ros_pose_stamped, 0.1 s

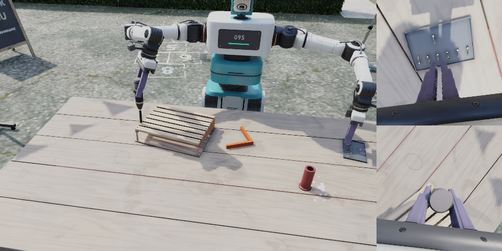R 482 -424 241, 18 -30 -94, -86 -51 0, 36. L 420 528 43, 0 -1 -100, 96 -28 0, 9. Base. Camera 1634 -20 875, -82 -13 -56, -15 99 0
right_pose: {position: {x: 0.4823, y: -0.4244, z: 0.2411}, orientation: {x: 0.855, y: -0.487, z: 0.155, w: 0.088}}
right_gripper: {position: 0.0358}
left_pose: {position: {x: 0.4203, y: 0.5275, z: 0.0432}, orientation: {x: 0.801, y: 0.598, z: -0.003, w: 0.002}}
left_gripper: {position: 0.0093}
base: {forward: 0.0000, left: 0.0000, turn_left: 0.000}

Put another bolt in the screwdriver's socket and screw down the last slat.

right_pose: {position: {x: 0.4824, y: -0.4255, z: 0.2365}, orientation: {x: 0.855, y: -0.487, z: 0.154, w: 0.087}}
right_gripper: {position: 0.0203}
left_pose: {position: {x: 0.4209, y: 0.5297, z: 0.0362}, orientation: {x: 0.806, y: 0.591, z: -0.003, w: 0.002}}
left_gripper: {position: 0.0097}
base: {forward: -0.0001, left: 0.0000, turn_left: 0.000}
